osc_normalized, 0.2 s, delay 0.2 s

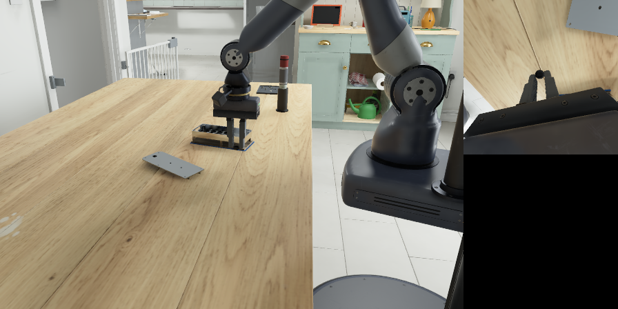R 449 126 61, 0 0 -100, 96 26 0, 17. Base. Camera -5 991 429, 44 -81 -38, -88 -47 0

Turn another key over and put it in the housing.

[0.175, -0.177, 0.000, -0.003, 0.000, 0.021, 0.72, 0.000, 0.000, 0.000]
